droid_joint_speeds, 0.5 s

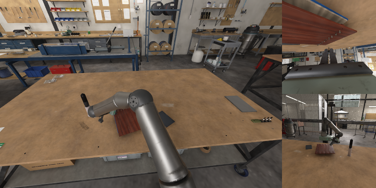R joints -16 55 38 85 -95 82 -52, 646 262 868, 66 -53 -53, 63 78 0, 6. Torso joints 429. Base. Camera 19 142 1455, 80 -7 -60, -9 -100 0

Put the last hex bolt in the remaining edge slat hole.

[-0.28, 0.30, -0.17, -0.25, -0.31, 0.10, 0.11, 1.00, -0.003, 0.000, 0.000, 0.000]
